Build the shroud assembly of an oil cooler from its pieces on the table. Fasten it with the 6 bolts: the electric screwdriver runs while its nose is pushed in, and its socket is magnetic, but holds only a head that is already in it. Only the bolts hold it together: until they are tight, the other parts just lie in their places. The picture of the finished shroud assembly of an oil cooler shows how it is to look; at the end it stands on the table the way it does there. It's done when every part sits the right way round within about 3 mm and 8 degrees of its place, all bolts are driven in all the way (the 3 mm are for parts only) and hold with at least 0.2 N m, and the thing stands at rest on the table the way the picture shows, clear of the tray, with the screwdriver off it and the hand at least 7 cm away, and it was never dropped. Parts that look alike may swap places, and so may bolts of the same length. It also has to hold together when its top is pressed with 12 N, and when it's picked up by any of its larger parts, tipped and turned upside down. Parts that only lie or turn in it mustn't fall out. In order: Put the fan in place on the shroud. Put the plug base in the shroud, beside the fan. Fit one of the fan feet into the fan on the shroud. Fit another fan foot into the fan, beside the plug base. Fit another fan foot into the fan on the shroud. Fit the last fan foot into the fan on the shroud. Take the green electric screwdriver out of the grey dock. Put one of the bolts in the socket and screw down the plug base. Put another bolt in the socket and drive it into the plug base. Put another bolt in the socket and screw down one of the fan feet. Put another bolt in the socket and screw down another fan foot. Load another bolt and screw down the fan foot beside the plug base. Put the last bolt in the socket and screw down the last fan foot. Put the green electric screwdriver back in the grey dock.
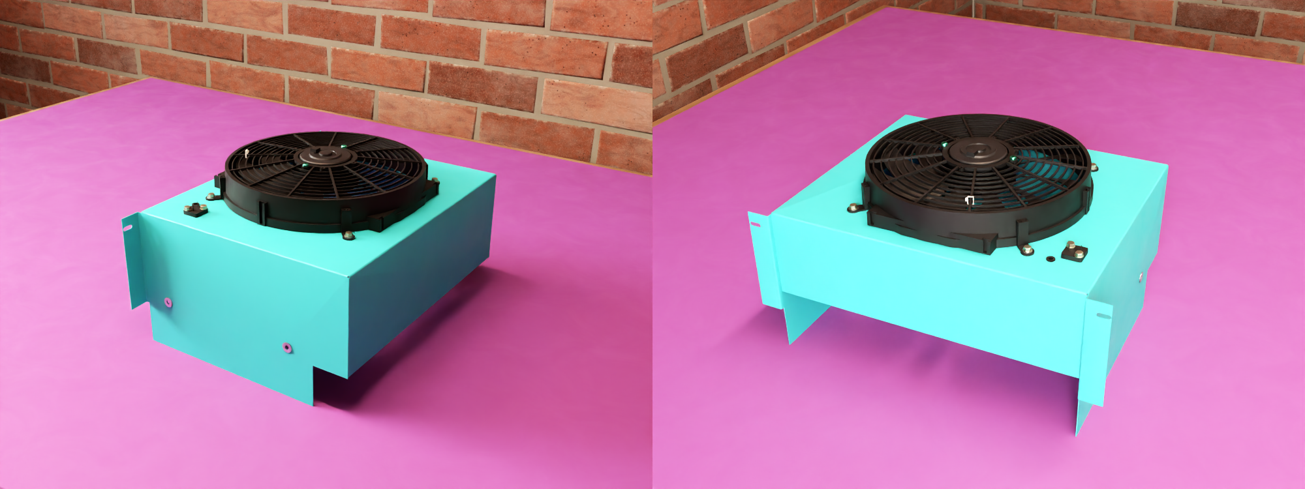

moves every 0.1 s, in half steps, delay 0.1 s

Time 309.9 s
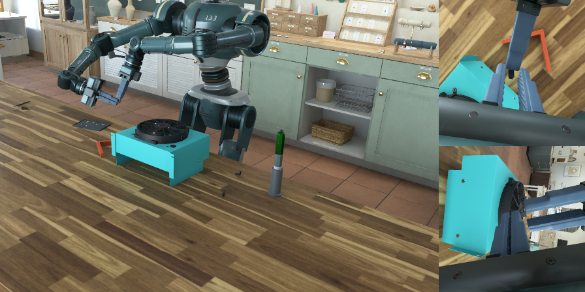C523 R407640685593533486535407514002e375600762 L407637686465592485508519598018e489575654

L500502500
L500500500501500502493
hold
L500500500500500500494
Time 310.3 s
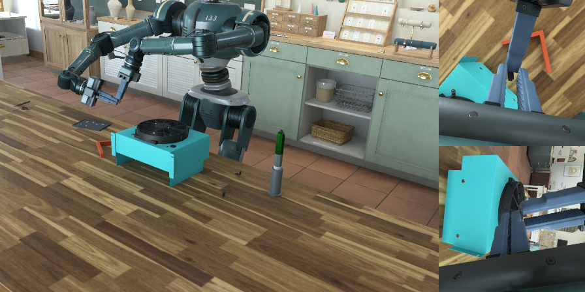C523 R407640685593533486535407514002e375600762 L407638686464592486508519598011e489575654

L500500500500500500496
L500500500500500500497
hold
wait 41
R500500500500500500514
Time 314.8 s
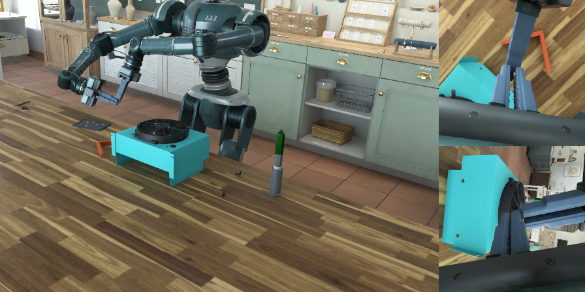C523 R407640685593533486535407514002e375600762 L407638686464592486508519598007e489576654

R500500500500500500507
hold
hold
R500502500
hold
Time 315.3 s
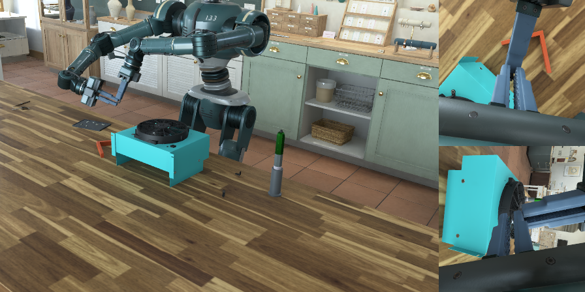C523 R407640685593533486535407514008e375600762 L407638686464592486508519598007e489576654

hold
R497498499
R493496499
R487496500
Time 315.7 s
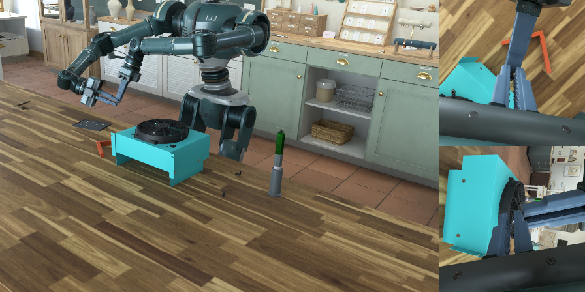C523 R406640685593533486535407514008e375600762 L407638686464592486508519598007e489576654

R483494502
R478490504
R478490504 L504492500
R481494503 L514476502502498499500
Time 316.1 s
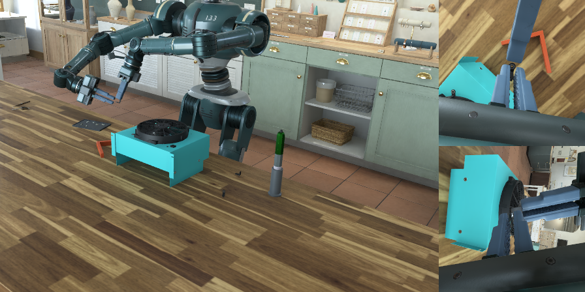C523 R402639686593533486535407514008e375599761 L407638686464592486508519598007e489576654

R483496502 L529472486508484498500
R481494503 L549482458517460498500
R477492502 L561498434522444496500
R470492503 L563510425526438494500
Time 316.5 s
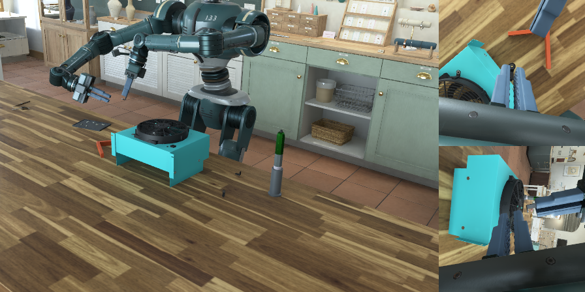C523 R398637686593533486535407514008e375598760 L415633680468594487488510599007e495574650

R470490506 L562516423526436494500
R471490505 L561516424523434493500e564510471
R475490503e501492488 L561518424521434492500
R478490504 L560516422521432492500
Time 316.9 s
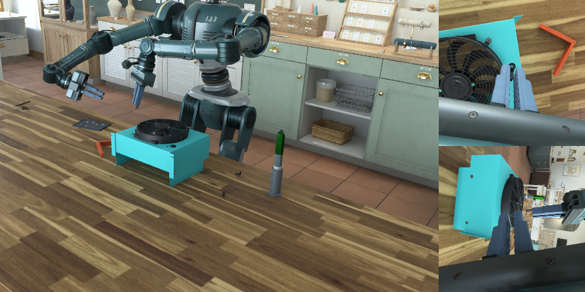C523 R391636687593533486535407514008e375598759 L429637663478597491442494581007e510577642

R482492504 L562518423518432491500
R487500502 L562520423515434490500
R491498500 L562518423514432489500
L563516425513432489500
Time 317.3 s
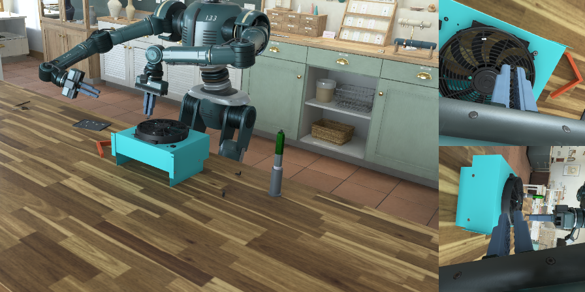C523 R388634688593533486535407514008e376596757 L442640646488599495409491541007e522579639

L563516429510434488500
L558520432508438489500
L544526445505452491500
L523532469502474495500
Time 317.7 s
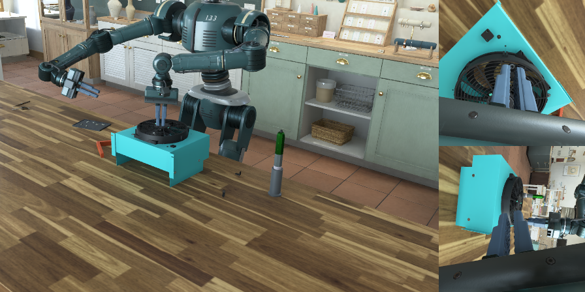C523 R388634688593533486535407514008e376596756 L456645631497600500400497493007e531580638

L507528488501490497500
hold
hold
L500500500
